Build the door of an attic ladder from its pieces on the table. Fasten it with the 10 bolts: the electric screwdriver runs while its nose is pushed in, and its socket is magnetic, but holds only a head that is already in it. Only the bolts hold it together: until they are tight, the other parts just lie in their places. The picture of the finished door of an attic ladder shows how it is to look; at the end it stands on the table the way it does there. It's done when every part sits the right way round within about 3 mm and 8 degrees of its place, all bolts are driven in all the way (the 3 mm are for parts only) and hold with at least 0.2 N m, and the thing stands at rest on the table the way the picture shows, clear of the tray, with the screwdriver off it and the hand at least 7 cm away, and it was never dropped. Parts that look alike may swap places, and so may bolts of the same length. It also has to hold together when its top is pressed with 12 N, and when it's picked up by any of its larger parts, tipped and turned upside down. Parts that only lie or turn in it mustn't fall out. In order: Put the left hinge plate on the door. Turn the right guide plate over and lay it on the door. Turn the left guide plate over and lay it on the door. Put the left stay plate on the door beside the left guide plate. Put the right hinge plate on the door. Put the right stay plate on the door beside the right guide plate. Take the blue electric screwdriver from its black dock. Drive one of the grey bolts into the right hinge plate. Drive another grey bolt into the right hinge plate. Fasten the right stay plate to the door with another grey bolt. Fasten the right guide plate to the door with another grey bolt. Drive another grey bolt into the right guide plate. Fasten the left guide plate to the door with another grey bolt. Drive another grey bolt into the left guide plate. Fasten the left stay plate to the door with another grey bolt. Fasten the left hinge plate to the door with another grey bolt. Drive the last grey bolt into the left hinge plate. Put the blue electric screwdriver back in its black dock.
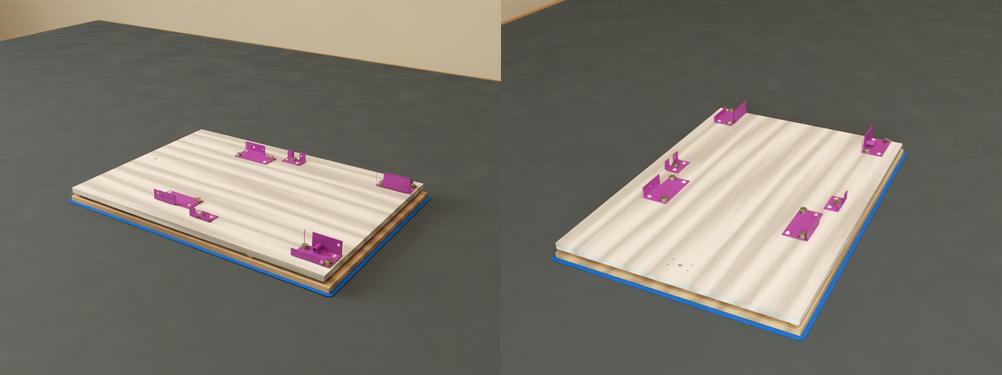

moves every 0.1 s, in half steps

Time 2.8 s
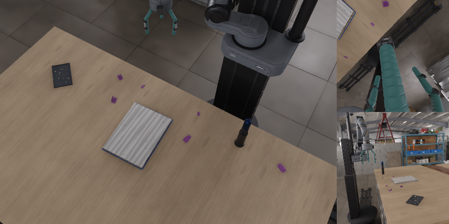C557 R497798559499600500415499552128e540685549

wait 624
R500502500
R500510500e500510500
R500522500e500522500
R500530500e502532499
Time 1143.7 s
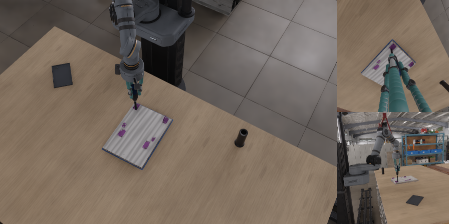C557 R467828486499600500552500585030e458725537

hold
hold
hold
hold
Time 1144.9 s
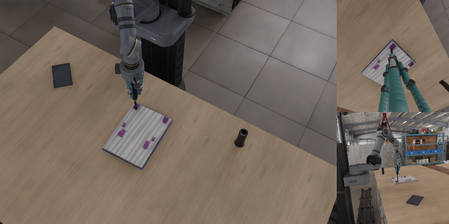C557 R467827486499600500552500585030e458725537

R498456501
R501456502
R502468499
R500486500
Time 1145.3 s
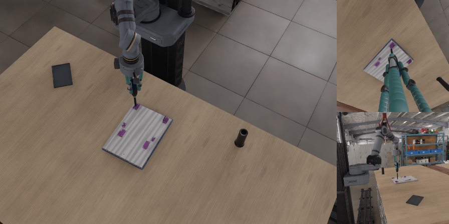C557 R467819486499600500552501585030e458723540

R500496500
hold
hold
hold
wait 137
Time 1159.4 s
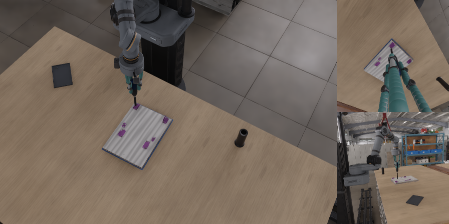C557 R467818486499600500552501585030e458723540

R491498504
R478498511500498500500
R460496523500496500500
R444492535500494500500
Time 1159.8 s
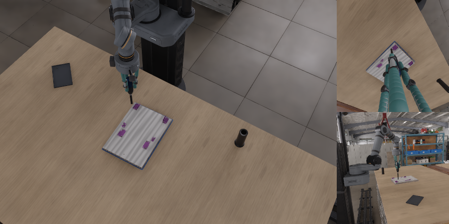C557 R461818490499600500550501586030e455722543

R428490544502490499500
R417488549502488499500
R411486551502488499500
R412486553500486500500
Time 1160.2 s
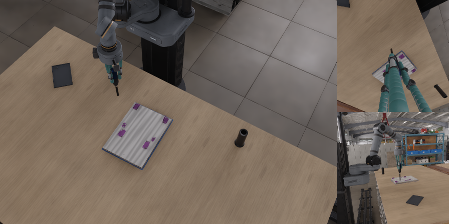C557 R445815499500600500543500590030e446719554

R412486553500486500500
R414486552502486499500
R413488550503486500500e461500542
R413488550501486502500
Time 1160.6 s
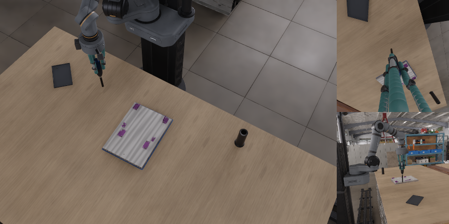C557 R425813510500600500533500594030e438718564

R412490553500486500500
R411496551500486500500
R413504550501488502500
R415510551501488502500
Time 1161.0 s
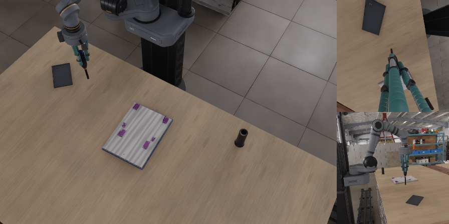C557 R406812522500600500523500597030e430718572

R417514552501486502500
R414516552498486501500
R414516552498488501500
R414516552500488503500
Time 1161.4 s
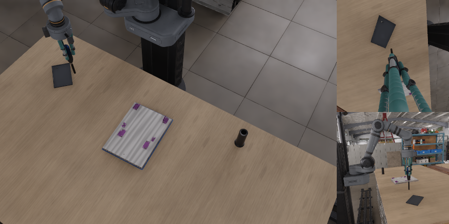C557 R385816535500600500512500599030e422720576

R414518552500488503500
R414518552500488503500
R415516551501488502500
R419518548501488502500
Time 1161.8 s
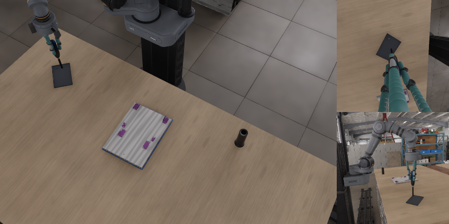C557 R368820545500600500504500600030e411724579

R433520540500490503500
R450520533500492503500
R470514520500494503500
R486512508
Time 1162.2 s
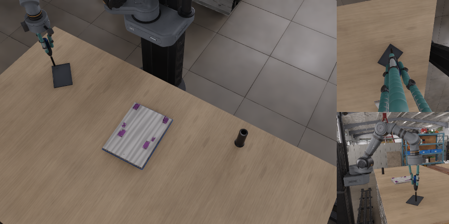C557 R356825552499600499497500600030e403728581

R494506502
hold
hold
hold
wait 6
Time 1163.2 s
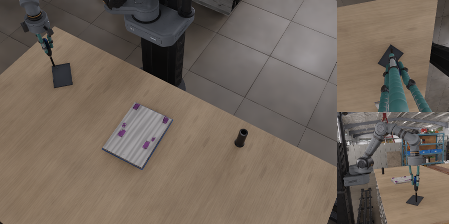C557 R356826552499600500497500600030e403728581

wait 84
R503500500
R504502499500498500500
R506504498
R508508497499498498500
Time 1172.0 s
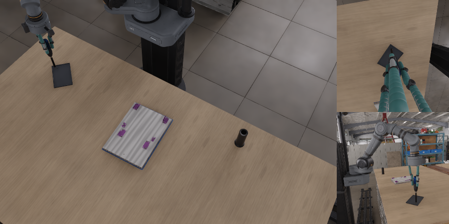C557 R356826552498600500496500600030e403728581

R508510497499496498500
R504510499
R502506499500502500500
R500504497500506500500
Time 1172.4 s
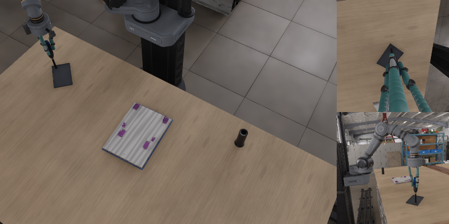C557 R357829552499600499496501600030e403728580

R503504490500518500500
R506502481500540500500
R508504471500558500500e501504484
R509504466500568500500
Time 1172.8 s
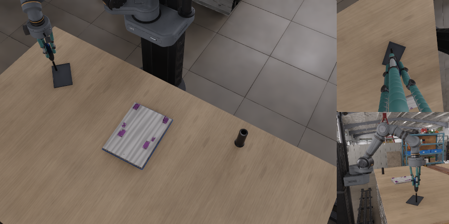C557 R359829547499600500529500596030e403729578

R510502467500572500500
R509504466500574500500
R511504464500574500500
R511502464498574501500
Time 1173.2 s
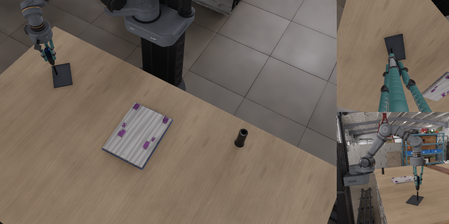C557 R361829540499600501576500565030e404729571

R510502463498572501500
R508502464499572498500
R509504466499574498500
R509504466500574500500
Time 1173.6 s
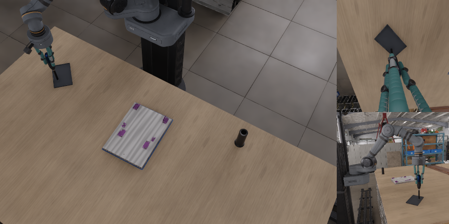C557 R363829532500600501599500515030e404730565

R509502466500574500500
R508502464500572500500
R507502470498562501500
R506500478498542501500e501506492
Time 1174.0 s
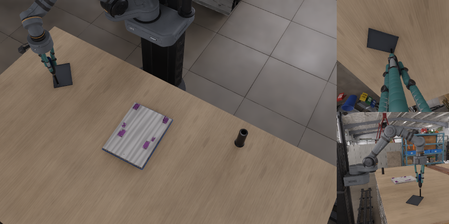C557 R364829525500600501594501467030e406731559

R504496489500524500500
R504490499499510498500
R507486502
R508486504
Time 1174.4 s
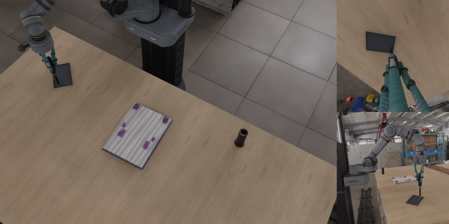C557 R366827525500600501592500460030e406731560

R507490502
hold
hold
hold
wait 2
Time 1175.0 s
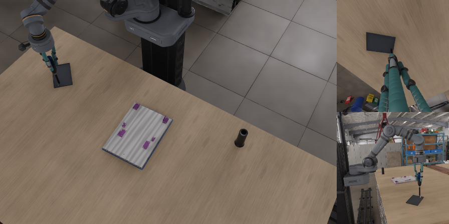C557 R366826525500600501592500460030e407730560

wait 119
R501498502
R498498507496502498500
R490498513491504492500
R479500526484508485500
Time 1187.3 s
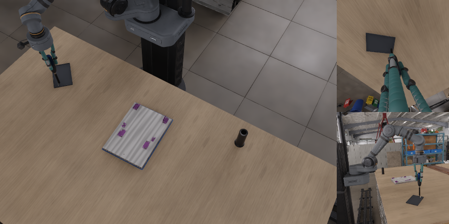C557 R365826527505600496591494458030e405730562

R471504534474512479500
R469510543469514476500
R472512546466514475500
R476516548465516476500
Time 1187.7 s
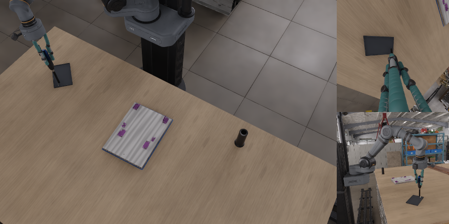C557 R359829536521594473583468454030e394734575

R477518550464516479500
R481522549463518480500
R486526548464518482500
R492530546464518482500
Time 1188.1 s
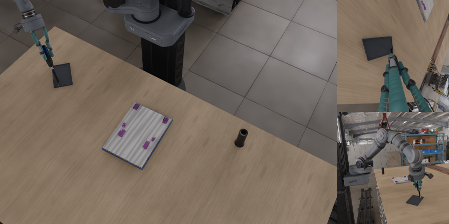C557 R355835546529579445570444456030e383742593

R496532545464520485500
R499534543464520485500
R504536539465520486500
R510536533467520490500
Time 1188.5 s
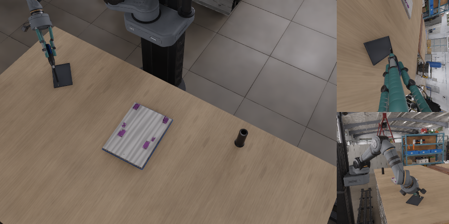C557 R355843555526557422557426465031e375753609

R513536530468520491500
R514532525474518492500
R511526514481514494500
R508518507490506497500
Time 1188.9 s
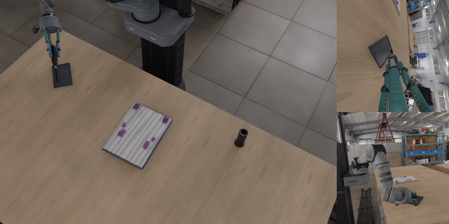C557 R357849559518541411550418472030e371765621

R504508502496502498500
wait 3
R502500499
hold
hold
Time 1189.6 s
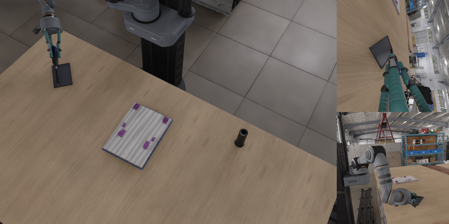C557 R358850559518540410549417473030e371767622

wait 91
R500500500
R500502500497500500500
R500504497
R500504497
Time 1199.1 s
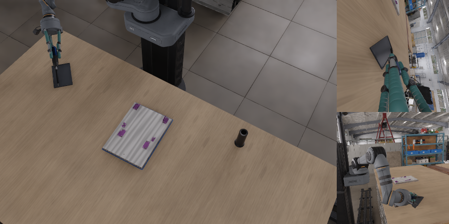C557 R358851559518539410549417474030e370768622

R502504496
R502502496
R501500494
R501500494
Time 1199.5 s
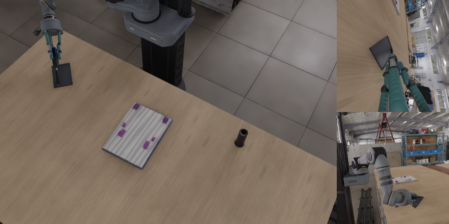C557 R358851558518539410549417474030e370769621

R501500494500500497500
R501500494501502494500
R501498494502504493500
R502498496503504490500
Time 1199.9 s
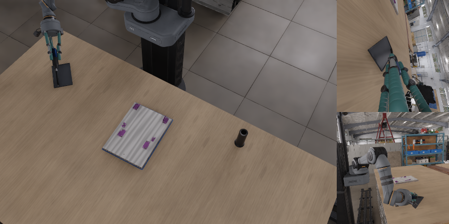C557 R358851557518539410545415472030e370769620

R502498499503504488500
R502500499503506488500
R500500497503504490500
R500500497501504492500
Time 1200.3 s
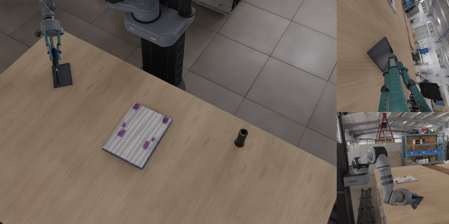C557 R358851557518539410537412469030e370769620

R500500497501502494500
hold
hold
hold
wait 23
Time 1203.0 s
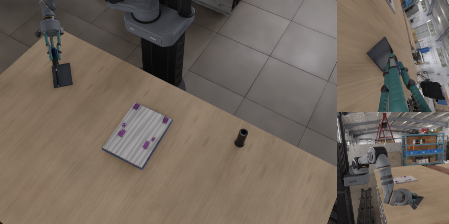C557 R358851557518539410535412469030e370769620

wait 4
R502498499
R502494499
R503486498
R505480496500498500500
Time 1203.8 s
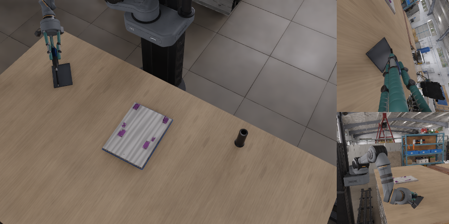C557 R359849556518540410535412468030e370767620

R510474490501492502500
R520468483504484505500
R534464472506476508500
R548462461510468513500
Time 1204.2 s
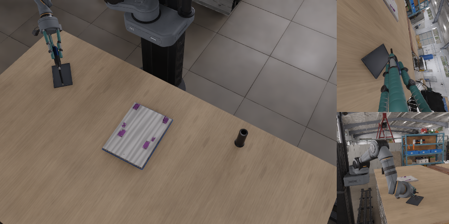C557 R364843552529545416544415470031e372759614

R560462450511464514500
R565462447511460514500
R567460445511460514500
R569460446511460514500
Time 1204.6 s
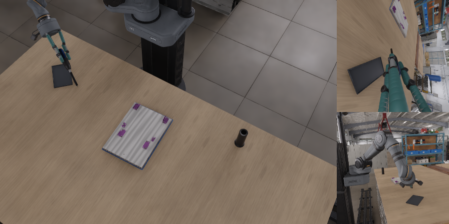C557 R379834540545557432561424477031e379746598

R569462449510460517500e548454434
R567464450510460517500
R568464454510460520500
R571466455510458520500
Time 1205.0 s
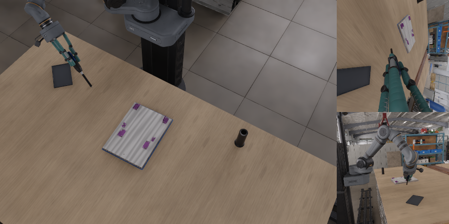C557 R394826529553570453577437492031e392735583

R575466457511458522500
R576468458510460523500
R576472458507460522500
R576476458507460522500
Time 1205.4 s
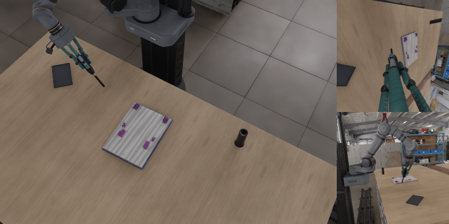C557 R411820520550583475586452514031e408726571

R576482458508460524500
R576486458505460526500
R577488460502460526500
R580488463502462523500
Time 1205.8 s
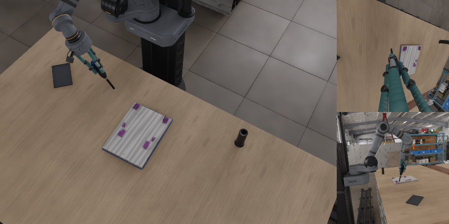C557 R428817511537593492587469539031e425722563

R583492461502462523500
R585496459501462524500e560494470
R588500461498462524500
R588504464494462522500
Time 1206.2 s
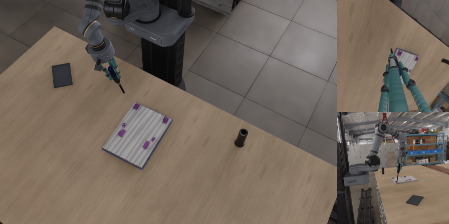C557 R447817502519598501576485563031e439720555

R586508465496462521500
R585510467496464521500
R574512472496470518500
R557516480496476515500
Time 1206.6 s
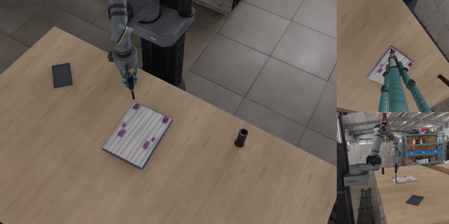C557 R464820496503600501559497581030e452720548

R538516487497484510500
R520514493498492504500
R506508498
hold
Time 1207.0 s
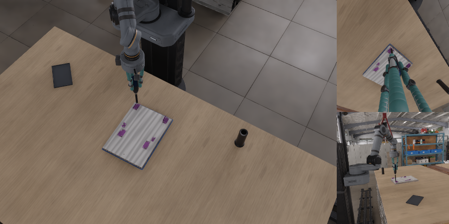C557 R468823494500600500555500584030e457721545

hold
hold
R500498500501498502500
hold
hold
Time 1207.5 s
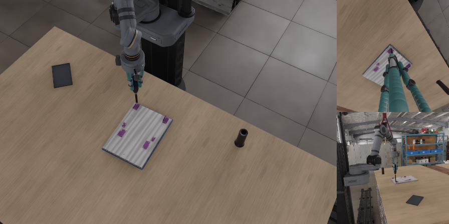C557 R468823494499600500554500584030e457721545

hold
hold
hold
hold
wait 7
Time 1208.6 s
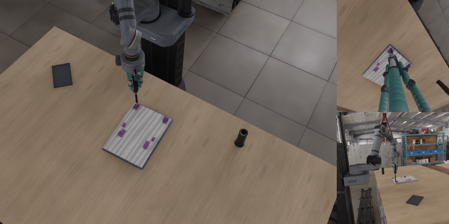C557 R468823494499600500554500584030e457721545

hold
hold
hold
hold
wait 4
